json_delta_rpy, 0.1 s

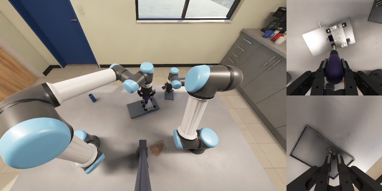R 593 -286 788, -1 0 -100, 89 46 0, 14. L 356 -32 1005, 1 -1 -100, 0 -100 1, 34. Camera -86 -1 1616, 60 -1 -80, -1 -100 0

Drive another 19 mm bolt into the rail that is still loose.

{"right": {"position": {"x": 0.0, "y": 0.0, "z": 0.8}}, "left": {"position": {"x": -1.0, "y": 0.0, "z": -3.0}, "grip": 0.29}}
